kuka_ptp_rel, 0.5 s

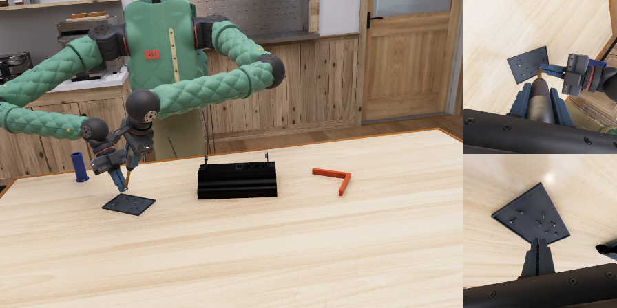R joints 62 52 -79 115 55 -58 -153, 750 -153 59, 40 33 -86, -64 77 0, 2. L joints 79 18 -81 75 -70 89 -2, 825 -92 190, -41 -34 -85, -74 -43 52, 31. Torso joints 664. Base. Camera 1909 113 635, -92 8 -39, 12 99 -8

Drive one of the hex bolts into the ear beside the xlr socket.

R: GRIP(0.5)
L: PTP_REL {A1 -1.06, A2 -0.14, A3 1.14, A4 0.38, A5 -1.31, A6 0.32, A7 -13.65}
L: GRIP(20.9)
